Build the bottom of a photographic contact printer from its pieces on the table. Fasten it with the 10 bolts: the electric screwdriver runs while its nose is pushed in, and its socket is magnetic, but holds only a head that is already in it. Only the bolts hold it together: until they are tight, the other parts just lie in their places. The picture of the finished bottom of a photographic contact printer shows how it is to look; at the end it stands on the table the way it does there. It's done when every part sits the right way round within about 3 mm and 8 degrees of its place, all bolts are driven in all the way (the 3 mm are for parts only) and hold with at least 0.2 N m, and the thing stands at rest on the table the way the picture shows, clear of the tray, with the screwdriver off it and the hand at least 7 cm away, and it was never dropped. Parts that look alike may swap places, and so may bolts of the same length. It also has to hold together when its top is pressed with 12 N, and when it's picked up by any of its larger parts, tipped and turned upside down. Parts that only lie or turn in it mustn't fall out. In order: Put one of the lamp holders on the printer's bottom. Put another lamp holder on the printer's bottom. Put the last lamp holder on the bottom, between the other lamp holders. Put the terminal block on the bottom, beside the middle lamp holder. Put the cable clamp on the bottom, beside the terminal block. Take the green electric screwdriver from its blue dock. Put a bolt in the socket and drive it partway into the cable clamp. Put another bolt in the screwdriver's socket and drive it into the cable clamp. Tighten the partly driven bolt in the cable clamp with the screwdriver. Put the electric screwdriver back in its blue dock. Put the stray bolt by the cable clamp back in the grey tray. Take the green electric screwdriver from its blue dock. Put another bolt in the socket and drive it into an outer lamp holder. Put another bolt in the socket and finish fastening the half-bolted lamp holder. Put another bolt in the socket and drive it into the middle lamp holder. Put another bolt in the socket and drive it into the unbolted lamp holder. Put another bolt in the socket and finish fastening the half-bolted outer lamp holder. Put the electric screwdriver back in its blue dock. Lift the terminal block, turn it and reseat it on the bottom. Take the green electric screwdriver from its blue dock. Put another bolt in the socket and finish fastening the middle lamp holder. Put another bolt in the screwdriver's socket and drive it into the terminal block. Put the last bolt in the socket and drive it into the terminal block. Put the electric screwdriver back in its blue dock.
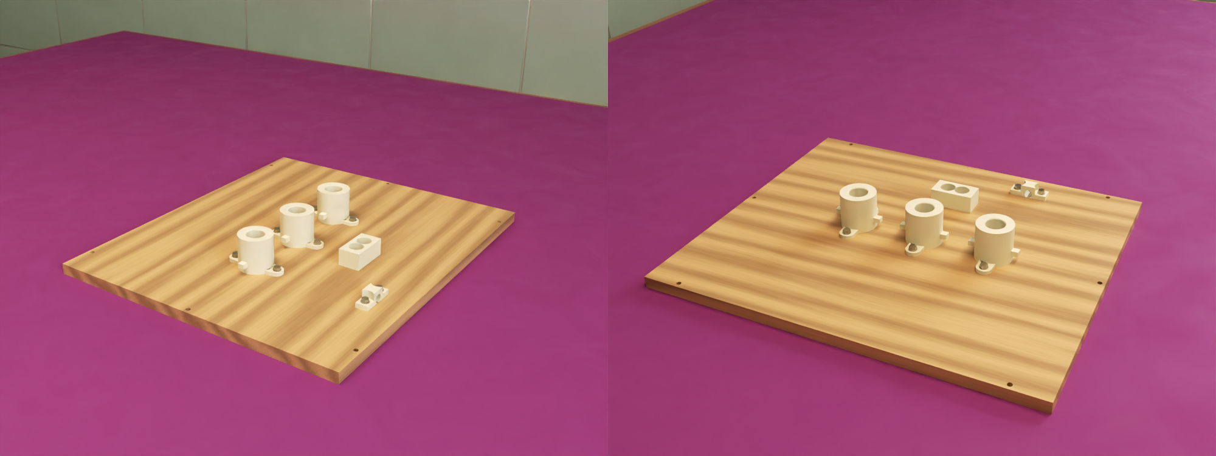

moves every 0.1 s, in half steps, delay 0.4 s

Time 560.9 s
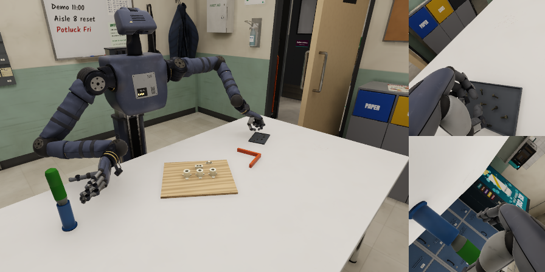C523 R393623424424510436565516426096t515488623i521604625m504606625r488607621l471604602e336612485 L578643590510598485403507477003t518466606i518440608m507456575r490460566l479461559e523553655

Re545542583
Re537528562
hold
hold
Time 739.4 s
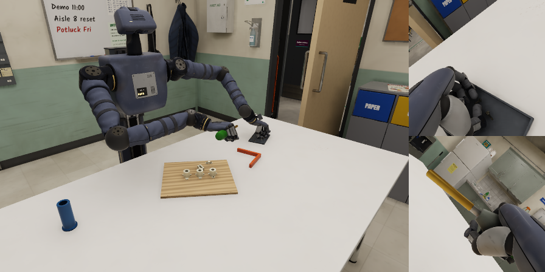C523 R531614489552580469580442485000t536563603i519534572m505533573r491528569l479528568e418595465 L589656591515598489414507450001t517465606i518440608m506456574r490460566l479461560e529568645

Lm500500497l500500498
Ri502511483 Lt500499501m500500497r500499498l500499498
Li500501500
Lr499499499l500499499
hold
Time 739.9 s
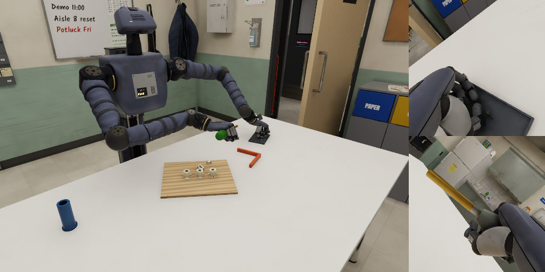C523 R531615489551580469580442485000t536563603i519534572m505533573r491528569l479528568e418595465 L589656591515598489414507450000t518464605i519444607m506456569r491460562l479461556e529568645

Lt500499500i500501500
hold
Lt500499500i500501500
Lt500499500i500501500r500499499
hold
Rm500509484 Li500501500
Li500501500
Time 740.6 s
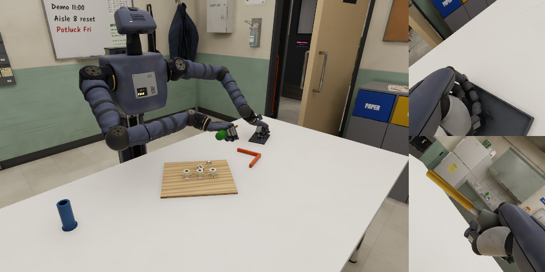C523 R531615489551580469580442485000t536563603i519534573m505533573r491528569l479528568e418595465 L589656591515598489414507450000t518462605i519445606m506456567r490459560l478459554e529568645

Lt500499501
Li500501500
hold
Rr499514481 Li500502500
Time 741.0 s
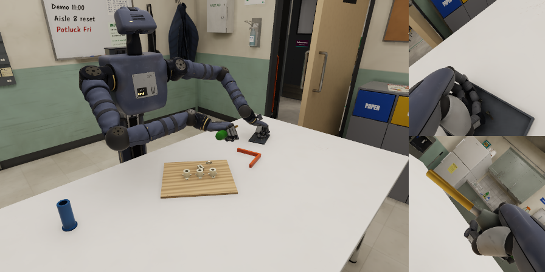C523 R531615489551580469580442485000t536563603i519534573m505533573r491528569l479528568e418595465 L589656591515598489414507450000t518461604i519446607m506456567r490458559l478459554e529568645

hold
Lt500499500
Lt500498500
hold
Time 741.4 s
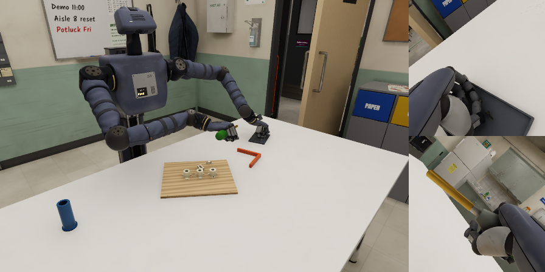C523 R531614489551580469580442485000t536563603i519534573m505533573r491528569l479528568e418595465 L589656591515598489414507450000t518460605i519446607m506456567r490458559l478459554e529568645

Rl499513477
Rr498514481 Li501502499
hold
Rl499513478
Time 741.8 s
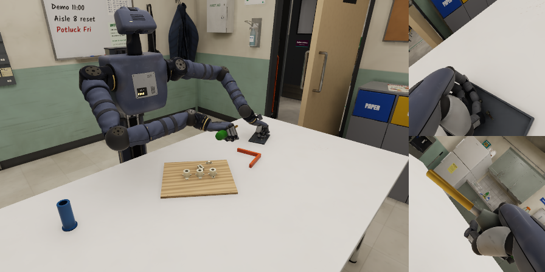C523 R531615489551580469580442485000t536563603i519534573m505533573r492528569l479528568e418595465 L589656591515598489414507450000t518460605i519447607m506456567r490458559l478459554e529568645

hold
Rm501509483
hold
L500500500
L500496500
Rm500510484 L499486498498502501500
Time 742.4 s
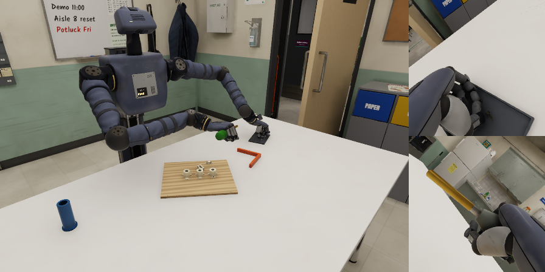C523 R531614489551580469580442485000t536563603i519534573m506533572r491528569l479528567e418595465 L589656591515598489414507450000t518460605i520447608m506456567r490458559l478459554e529568645

L496476493499504503500t500498499
L488468481497510508500
L475468465493518513500
L462468448491528518500
Rm500510484 L452470437490536523500
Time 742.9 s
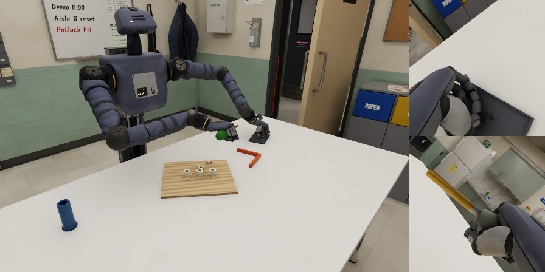C523 R532615489551580469580442485000t536563603i519534572m506533572r491528569l479528567e418595465 L589655591514598489414507450000t518460606i520447608m506456567r490458559l478459554e529568646

L443472430486542525500
L442474427482544523500
L442474424481544519500
L442474422478544518500
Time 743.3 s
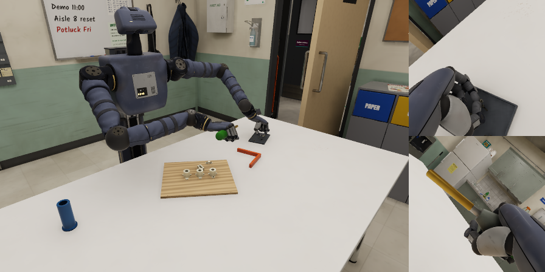C523 R531615489551580469580442485000t536563603i519534572m506533572r491528569l479528567e418595465 L584648584504599484408497461000t518460606i520447608m506456567r490458559l478459554e528564648

Rm499510484 L441474420476544515500
L438474420472546512500
L437472418470546507500i500502499
L441472420468542503500
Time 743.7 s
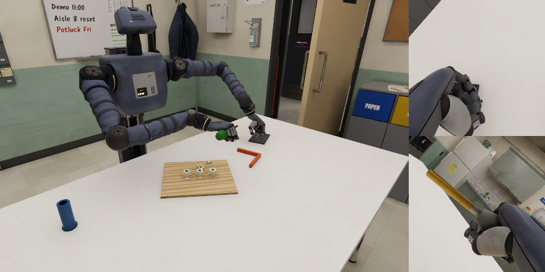C523 R531615489551580469580442485000t536563603i519534572m506533572r491528569l479528567e418595465 L571643568481595475402479493000t518460606i520447608m506456567r490458559l478459554e528561649

L447474428469538500500
Rm500510484l498513478 L456480442472530499500
L468486460479522499500
L478492475487514500500
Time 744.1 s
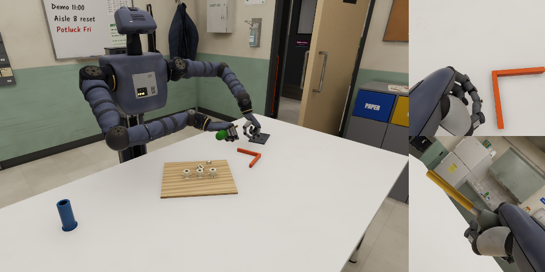C523 R531615489551580469580442485000t536563603i519534573m505533572r491528569l479528567e418595465 L557637551464587467408473530000t518460606i520447608m506456567r490458559l478459554e529563647

Rr499514482 L490496489493506499500
Rl499513478 Le504494498
hold
hold
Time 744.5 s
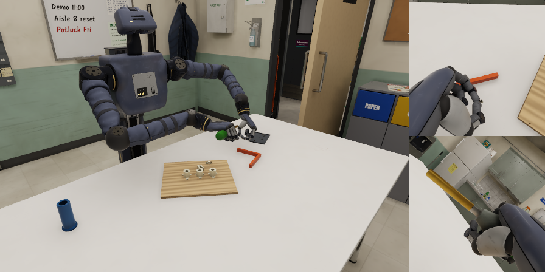C523 R531615489551580469580442485000t536563603i519534573m505533572r491528569l479528567e418595465 L548632537455580460418481555000t518460606i520447608m506456567r490458559l478459554e530566645

Lt501497499
hold
hold
Rr498514482
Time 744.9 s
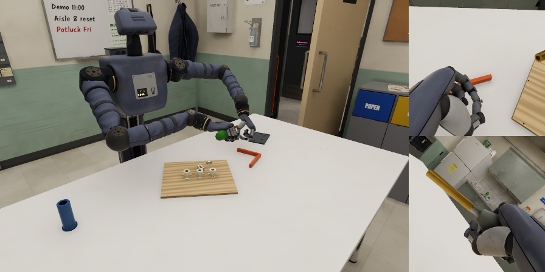C523 R531615489551580469580443485000t536563603i519534572m505533572r492528569l479528567e418596464 L546632536455579459420484557000t518460606i520447608m506456567r490458559l478459554e530566645

hold
Rm500510484
hold
hold
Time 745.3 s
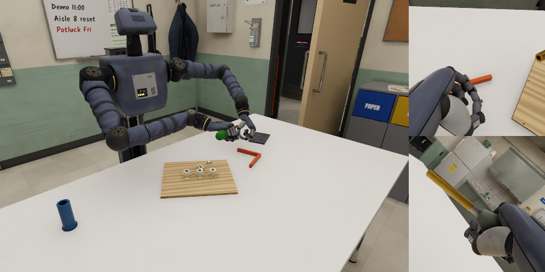C523 R531615489551580469580442485000t536563603i519534572m505533572r492528569l479528567e418596464 L546632536454579459420483557000t518460606i519447608m506456567r490458559l478459554e530566645

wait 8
R501500506497500499500e505494502 L500500500503502505500i500502499
R504504512492502497500 L500498500508506512500
R508510523482502496500l499513479 L500498500513510520500
R510518533475502495500 L499500498518512527500
R514522540471502492500 L501500497516512526500
R516524544470504491500 L499500498512510519500
R514520540474504493500 L500498500507506510500
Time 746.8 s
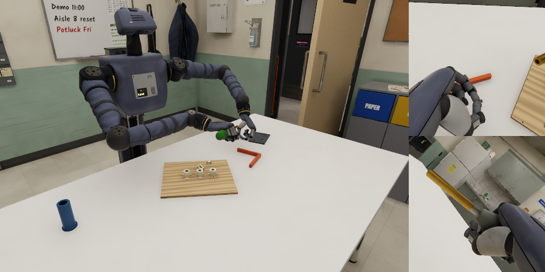C523 R532615490552578467579441486000t536563603i519534573m505533572r491528569l479528567e419596465 L546632536451578462422479558000t518460606i519447608m506456567r490458559l478459554e531566643

R510514533482502496500
R506506520489500497500
R501504511 L497498499500500500500
hold
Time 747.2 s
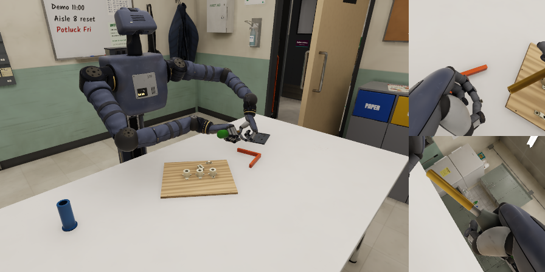C523 R535619497556567451576435497000t536563603i519534573m505533572r491528569l479528568e424601473 L546632536435572475432459561000t518460606i519447608m506456567r490458559l478459554e533570638

hold
Rm500510485
hold
R500496500
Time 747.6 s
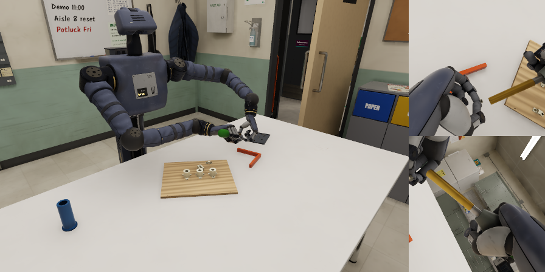C523 R537621502557560444574432503000t536563603i519534572m505533572r491528569l479528568e427603478 L546631536434571477433457561000t518460606i519447608m506456567r490458559l478459554e534570637

Rr499514481
hold
hold
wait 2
Rm500510484 Lt500497498
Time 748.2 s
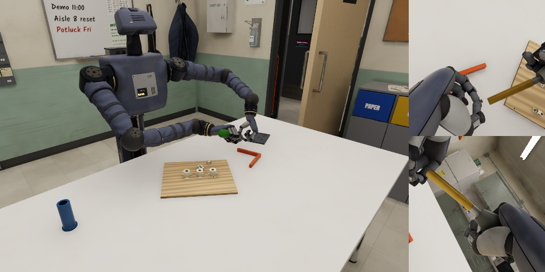C523 R537621502557560444574432503000t536563603i519534573m506533573r492528569l479528568e427603478 L546631536434571477433457561000t518460606i519447608m506456567r490458559l478459554e534570637

hold
Rr498514481
hold
R498498501i502511484
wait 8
Rl498513479
hold
hold
hold
hold
Rr498514482
hold
Ri502511483
Rl499513478
hold
R502502499501498502500e502492495
R508512494506492503500
R516522487510488506500
R521534484514482506500
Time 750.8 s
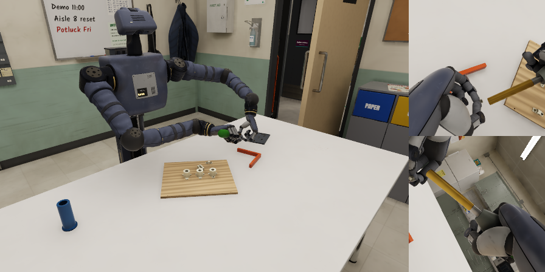C523 R537621502557560444574432503000t536563603i519534573m506533572r491528569l479528568e427603478 L546631536434571477433457561000t518460606i519447608m506456567r490458559l478459554e534570637

R520534487514482506500
R513524495510488506500r499514481
R509510504506492503500
R505504506
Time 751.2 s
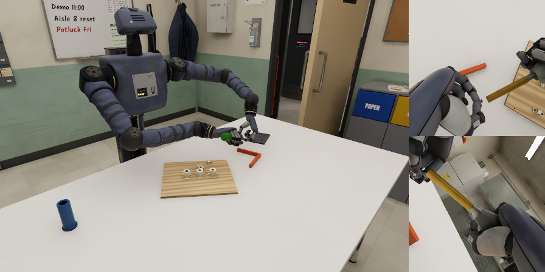C523 R540625501559564451575434504000t536563603i519534573m506533572r491528569l479528568e427601477 L546631536434571477433457561000t518460606i519447608m506456567r490458559l478459554e534570637

R502500504
R499498503
hold
hold
